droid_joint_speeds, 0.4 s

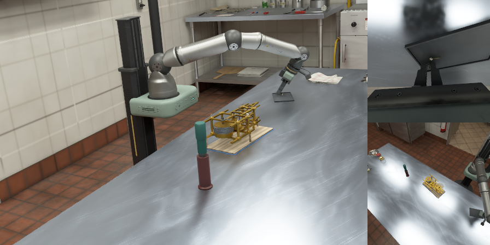R joints -16 70 35 50 -19 94 -150, 537 325 779, -50 -11 -86, 21 -98 0, 8. Torso joints 430. Base. Camera 1361 -1894 1443, -51 80 -32, 85 51 -9

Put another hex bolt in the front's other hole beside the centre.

[0.01, -0.07, 0.01, 0.00, 0.02, 0.07, 0.01, 0.95, 0.000, 0.000, 0.000, 0.000]
